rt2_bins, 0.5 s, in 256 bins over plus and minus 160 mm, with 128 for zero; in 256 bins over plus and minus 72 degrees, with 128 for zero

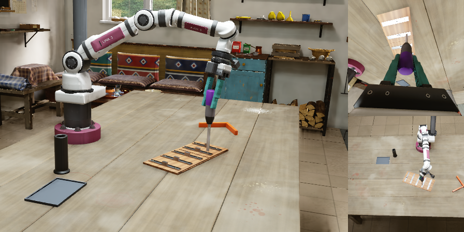R 498 -12 946, -15 -20 -97, 80 -60 0, 33. Camera 752 -1339 1242, -26 93 -25, 96 28 4

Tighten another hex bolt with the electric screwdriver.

0 130 128 123 128 128 128 179
